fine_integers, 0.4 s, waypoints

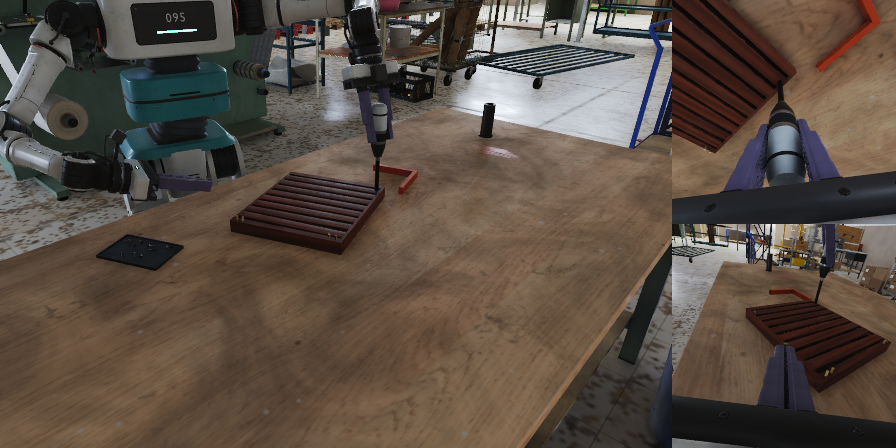R 458 -59 93, 0 95 -31, 100 0 0, 2. L 572 341 177, 33 1 -94, 0 100 1, 37. Base. Camera 1524 -322 559, -77 44 -47, 49 87 0
45790,-5876,9335,-14306,-14366,-10451,155,57221,34123,17737,-26,28024,97,3705,0,0,0

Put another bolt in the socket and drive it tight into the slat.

44127,-2085,10037,-12909,-12955,-11505,11,57221,34131,17167,-32,28013,53,48,2,-4,-4
